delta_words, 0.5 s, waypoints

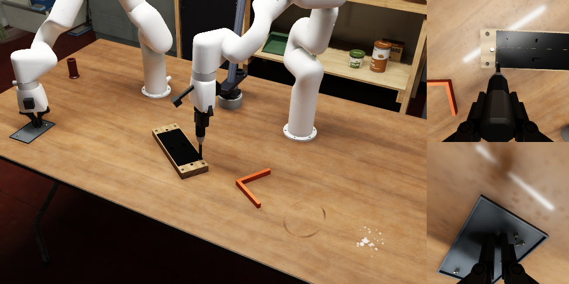R -682 1020 1558, 0 100 -5, 99 0 11, 8. L -40 855 1322, -6 100 -3, -47 0 88, 30. Camera 1049, 0 58 81, 100 0 0

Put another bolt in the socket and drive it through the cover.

R down 2 close 8 L right 2 down 5 away 1 tipright 1 close 30
